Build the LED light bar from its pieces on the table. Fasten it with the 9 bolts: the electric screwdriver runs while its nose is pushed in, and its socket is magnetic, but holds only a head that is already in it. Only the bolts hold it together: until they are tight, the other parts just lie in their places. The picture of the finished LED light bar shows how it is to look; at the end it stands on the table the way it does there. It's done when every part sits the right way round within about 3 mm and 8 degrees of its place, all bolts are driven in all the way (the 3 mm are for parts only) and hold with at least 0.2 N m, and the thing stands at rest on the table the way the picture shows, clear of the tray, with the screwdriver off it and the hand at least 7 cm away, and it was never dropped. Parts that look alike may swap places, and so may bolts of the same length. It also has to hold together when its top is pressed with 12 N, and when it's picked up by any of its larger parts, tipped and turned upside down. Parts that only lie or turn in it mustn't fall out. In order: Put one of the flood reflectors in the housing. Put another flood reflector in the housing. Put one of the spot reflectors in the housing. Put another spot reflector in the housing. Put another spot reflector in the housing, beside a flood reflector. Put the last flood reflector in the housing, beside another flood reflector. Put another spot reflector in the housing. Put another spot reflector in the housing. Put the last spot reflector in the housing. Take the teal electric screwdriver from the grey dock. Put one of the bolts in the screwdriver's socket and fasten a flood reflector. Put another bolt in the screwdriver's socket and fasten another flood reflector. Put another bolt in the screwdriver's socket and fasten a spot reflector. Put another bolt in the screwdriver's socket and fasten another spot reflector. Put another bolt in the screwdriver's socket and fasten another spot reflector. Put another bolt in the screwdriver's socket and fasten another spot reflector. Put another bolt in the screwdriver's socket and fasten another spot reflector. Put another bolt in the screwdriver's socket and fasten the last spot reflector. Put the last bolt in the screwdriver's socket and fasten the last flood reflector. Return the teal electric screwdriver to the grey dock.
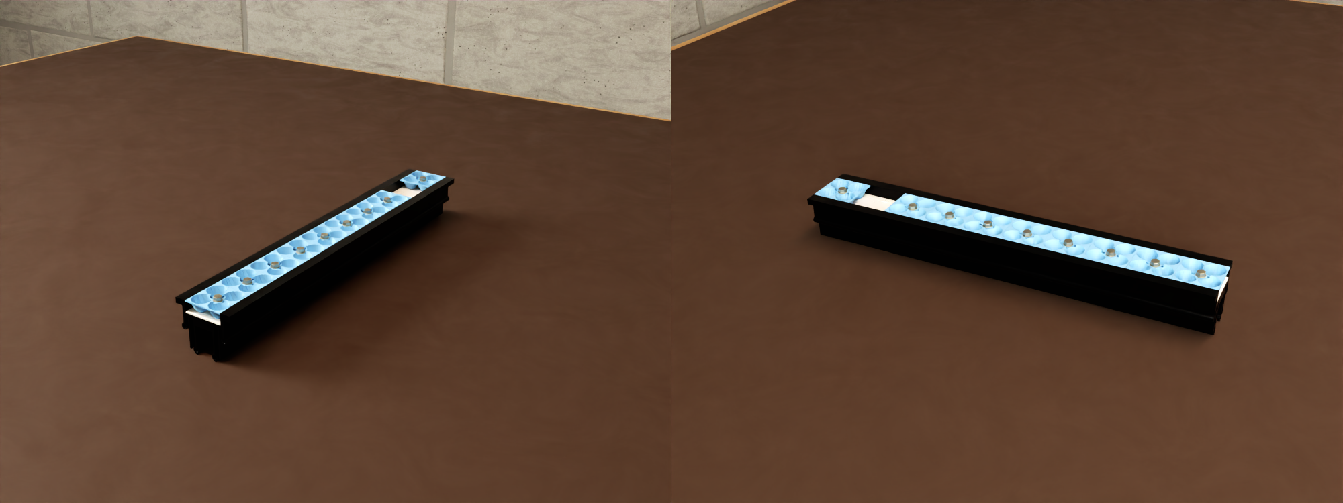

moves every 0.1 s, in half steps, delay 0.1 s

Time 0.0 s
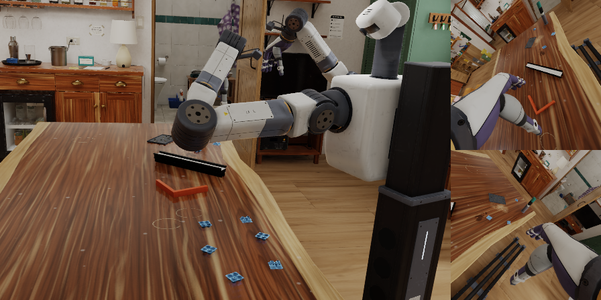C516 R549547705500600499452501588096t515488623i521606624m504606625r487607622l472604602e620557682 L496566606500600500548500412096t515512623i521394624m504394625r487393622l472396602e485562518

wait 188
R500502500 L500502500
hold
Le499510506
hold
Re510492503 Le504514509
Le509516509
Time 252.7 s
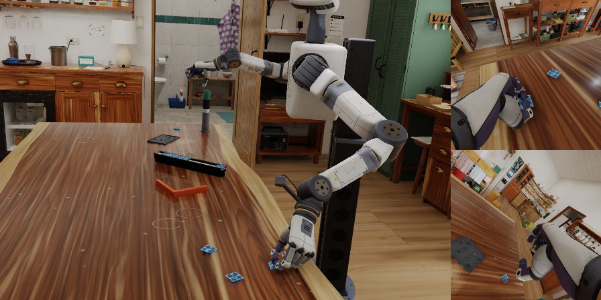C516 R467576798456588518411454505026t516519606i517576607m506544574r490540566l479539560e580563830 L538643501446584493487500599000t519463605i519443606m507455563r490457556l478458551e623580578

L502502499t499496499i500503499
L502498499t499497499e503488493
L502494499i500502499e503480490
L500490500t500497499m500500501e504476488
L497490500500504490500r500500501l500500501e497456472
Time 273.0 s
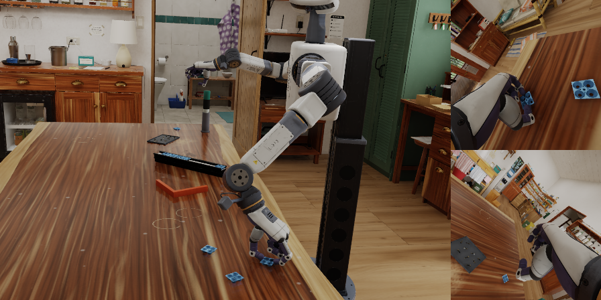C516 R467576798456588518411454505026t516519606i517576607m506544574r490540566l479539560e580562830 L534642503500600500411500546013t517473606i518434607m506456567r490458559l478460554e566544552

L484440533500508500500m500500498l500499499e549492497
L478424545500510500500r500500498
L470428558500514500500i500503499
L467442568500516500500
L461462579500520500500
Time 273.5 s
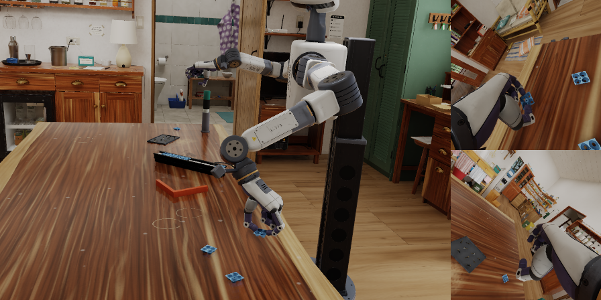C516 R467576798456588518411454505026t516519606i517576607m506544574r490540566l479539560e580562830 L528625516500600500417500555013t518473607i517434607m506456565r490458557l478459553e579543551

L458478589500522500500
L455492596500522500500
L453496600502522499500
L453500600502524499500t500496498r500500501
L455502599502524499500
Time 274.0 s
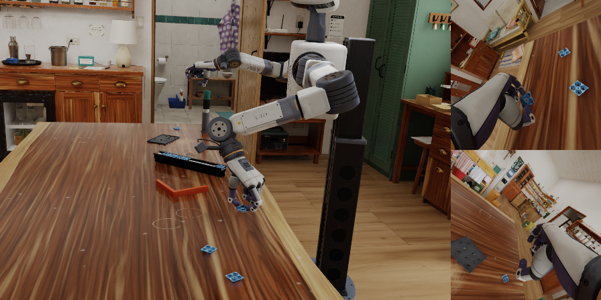C516 R467576798456588518411454505026t516519606i517576607m506544574r490540566l479539560e580562830 L517622540500600500429501571013t518473607i517434607m506456565r490458557l478459553e574542551

L455500599500524500500e448504503
L456498597500524500500
L454498597502524499500
L451498594502522499500
L452500595503522500500
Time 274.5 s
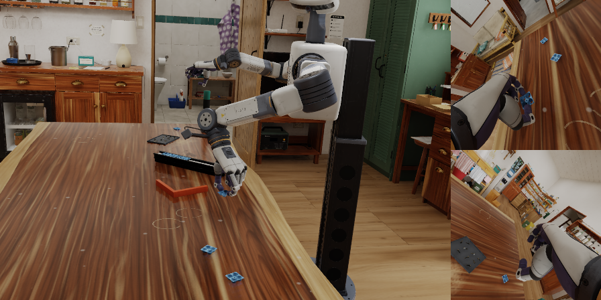C516 R467575798456588518411454505026t516519606i517576607m506544574r490540566l479539560e580562830 L505622565501600499446501584013t518473606i517433607m506456565r490458558l478459553e558542553

L455502596501524502500m500500501
L457502595500524500500
L456500593500524500500
L457500595502524499500e413494540
L459502593502524499500
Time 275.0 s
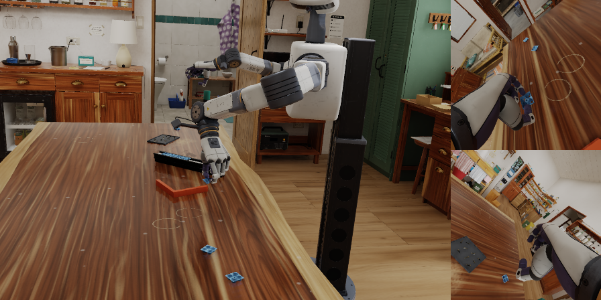C516 R467576798456588518411454505026t516519606i517576607m506544574r490540566l479539560e580562830 L494622588500600499463501593013t518473606i517433607m506456566r490458558l478459553e540543558

L457502595501522502500
L456502597500522500500t499497499e419500558
Re500502500 L455500599500524500500
L453498600500524500500e424498569
Re498510501 L455500599502524499500
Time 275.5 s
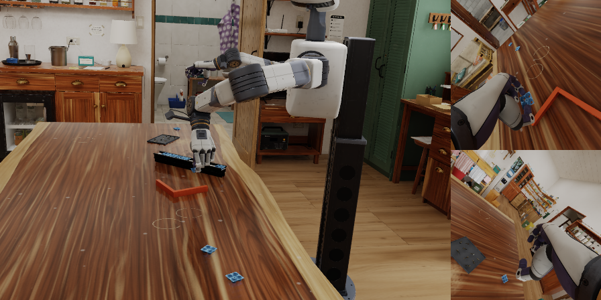C516 R467576798456588518411454505026t516519606i517576607m506544574r490540566l479539560e580561830 L483623613500600499484501599013t517473606i517433607m506456566r490458558l478459553e519543572

L452494598501524502500e436492575
Re498508501 L459500598500524500500
L456494600501524502500e445496581
Re498508501 L455500599502524499500
L446496597501524502500
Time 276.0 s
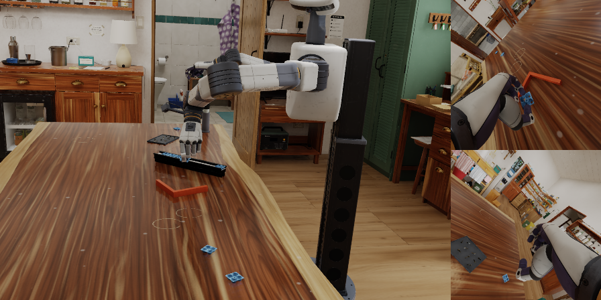C516 R467576798456588518411454505026t516519606i517576607m506544574r490540566l479539560e580563830 L471622639500600499505501600013t517473606i517434607m506456566r490458558l478459553e502544592

L451500596501522502500
L454504597500524500500
L451502596500524500500
L451506594501524502500
L455506591501524502500
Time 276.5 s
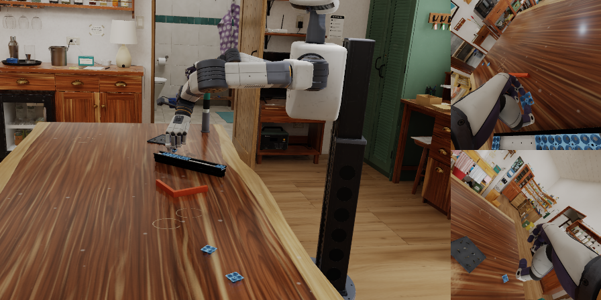C516 R467576798456588518411454505026t516519606i517576607m506544574r490540566l479539560e580562830 L456622666500600499528500596013t517473606i517434607m506456566r490458558l478459553e492545619

L459506591501524502500e489504584
L461512587501522502500
L461522577501518502500
L464532567500516500500
L470536558500514500500t501497499
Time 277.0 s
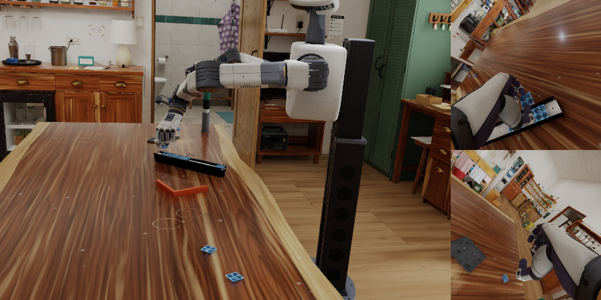C516 R467576798456588518411454505026t516519606i517576607m506544574r490540566l479539560e580563830 L447626686500600500544500590013t517473606i517434607m506456566r490458558l478459553e490548637

L480530544501512502500
L488522531501508502500
L493510515
L498504504
hold
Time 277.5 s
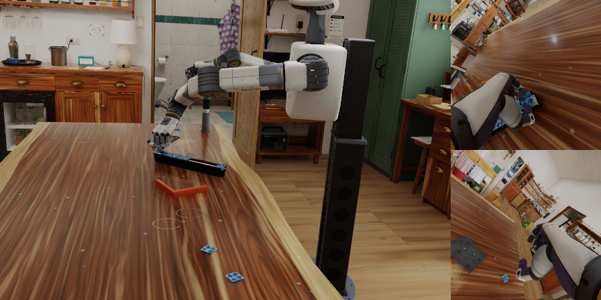C516 R467576798456588518411454505026t516519606i517576607m506544574r490540566l479539560e580563830 L443631695500600499550500586013t517473607i517434607m506456566r490458558l478459553e492553648

hold
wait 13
L502504499501500502500
L504506499503500505500
L504508499503500505500t500497498
L502506499503500505500
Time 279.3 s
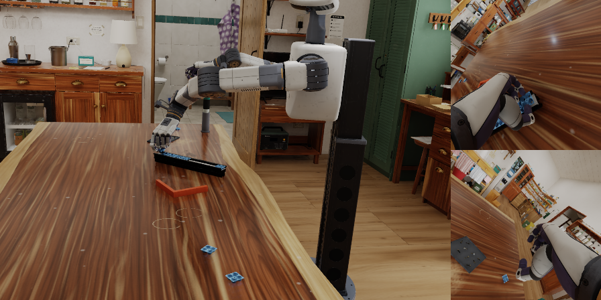C516 R467576798456588518411454505026t516519606i517576607m506544574r490540566l479539560e580563830 L443632694499600501550500587013t517473607i517434607m506456566r490458558l478459553e492554647

L500506497
L502506499
L500508500
L498508501
L500506500
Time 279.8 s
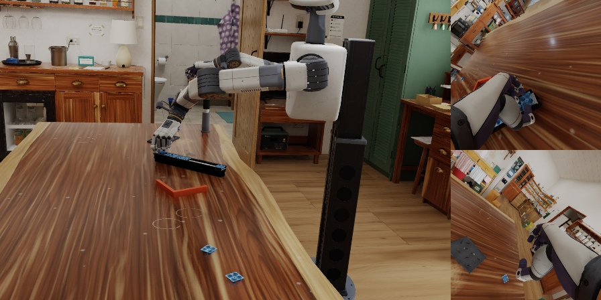C516 R467576798456588518411454505026t516519606i517576607m506544574r490540566l479539560e580563830 L443634694496600502550500587012t517472606i517434607m506456566r490458558l478459553e492555646

L502504499
L502506499
L500500500t499497499
hold
hold
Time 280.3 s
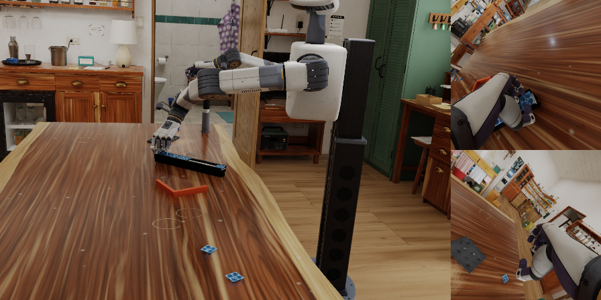C516 R467576798456588518411454505026t516519606i517576607m506544574r490540566l479539560e580563830 L443634694496600502550500587012t518472606i517433607m506456566r490458558l478459553e492555646

hold
Lt500497500i500503500
Lt501497500
hold
hold
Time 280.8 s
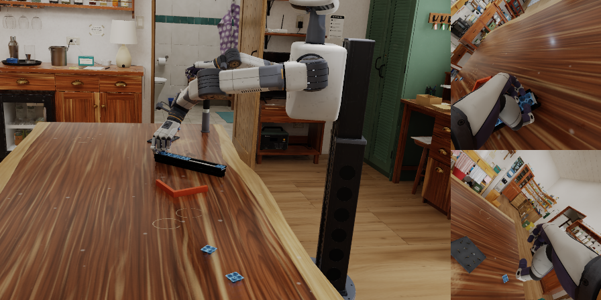C516 R467576798456588518411454505026t516519606i517576607m506544574r490540566l479539560e580563830 L443634694496600502550500587010t517471606i517435607m506456566r490458558l478459553e492555646

L502500499t500500499i500501499
Lt499502500i500499500
L500500500t499503500i500497500
hold
hold
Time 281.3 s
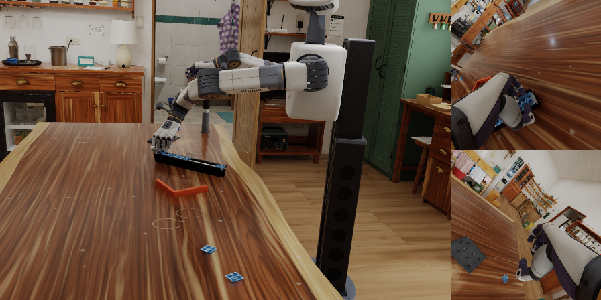C516 R467576798456588518411454505026t516519606i517576607m506544574r490540566l479539560e580563830 L443634694496600502550500587012t517472606i518434607m506456566r490458558l478459553e492555646

Lt499504500i499497500m500500501r500500501l500500501
Li499497500
Lm500500501
Lt500501500m500500501l500501501
Lt500503500i499496500m500500502r500501502l500501502
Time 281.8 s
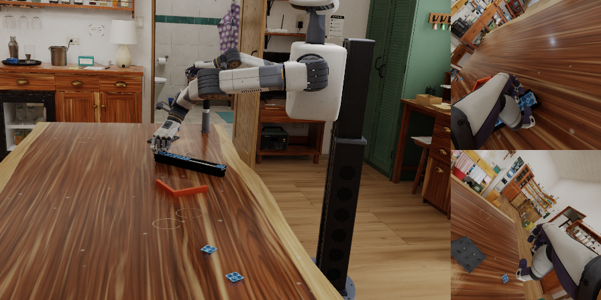C516 R467576798456588518411454505026t516519606i517576607m506544574r490540566l479539560e580563830 L443634694496600502550500587019t516477606i517430607m506456567r490458559l478459554e492555646

Lt500504500i499495500m500501505r500501504l500502503
Li499495500m500500505r500501505l501501504
Li499496500m500500505r500501504l501501504
Lt500502500i500498500r500500503
Li500500501m500500502
Li500501500
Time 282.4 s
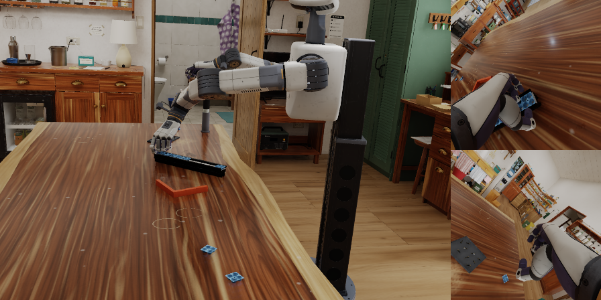C516 R467576798456588518411454505026t516519606i517576607m506544574r490540566l479539560e580563830 L443634694496600502550500587026t516481606i516423607m506456573r490460565l479461559e492555646

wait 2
L500496500
L501492502
L501486502
L501480502
L500474500
